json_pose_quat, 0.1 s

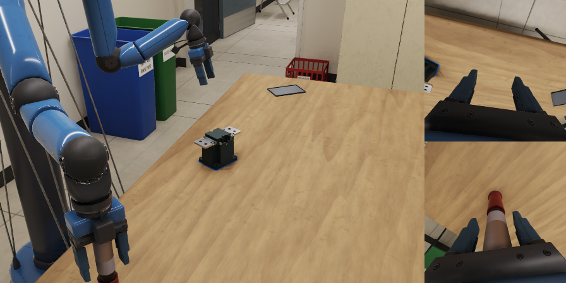R 549 -555 150, 4 -3 -100, 57 82 0, 66. L 384 415 172, 26 1 -96, 0 100 1, 68. Base. Camera 969 -1082 737, -32 83 -46, 94 35 -2
{"right": {"position": [0.549, -0.555, 0.150], "rotation": [0.025, 0.299, 0.954, -0.006], "gripper": 0.066}, "left": {"position": [0.384, 0.415, 0.172], "rotation": [0.133, 0.001, 0.991, 0.003], "gripper": 0.068}, "base": [0.000, 0.000, 0.000]}

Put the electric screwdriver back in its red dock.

{"right": {"position": [0.549, -0.554, 0.150]}}
